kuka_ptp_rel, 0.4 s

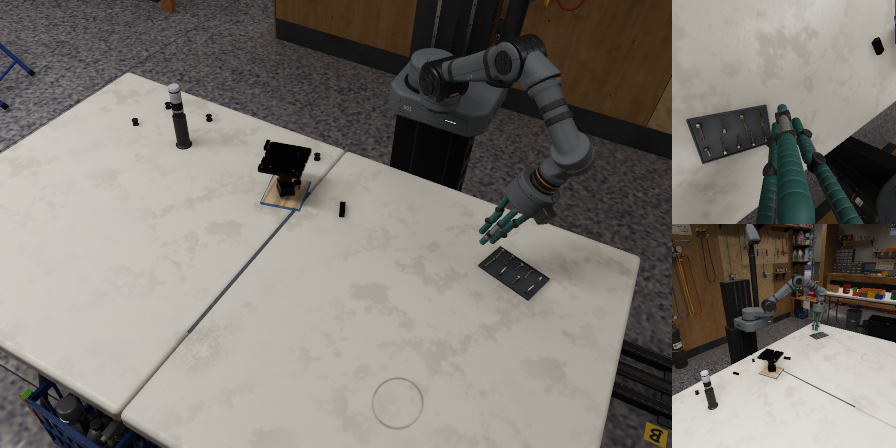R joints -28 -28 45 81 -42 83 19, 475 327 96, 10 -37 -92, 34 -86 38, 23. Torso joints 682. Base. Camera 1525 423 1098, -64 -31 -71, -47 88 4

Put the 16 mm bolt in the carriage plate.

PTP_REL {A1 -2.37, A2 3.41, A3 6.23, A4 -13.10, A5 11.52, A6 -2.86, A7 -5.88}
GRIP(26.2)
